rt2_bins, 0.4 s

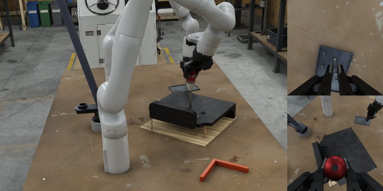R 379 -104 272, -27 50 -82, 88 47 -1, 37. L 465 403 43, 0 0 -100, 44 -90 0, 10. Camera 100 -1606 814, 5 92 -38, 100 -7 -4

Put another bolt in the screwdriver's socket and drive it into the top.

0 129 128 124 128 128 128 173 128 128 128 128 128 128 225
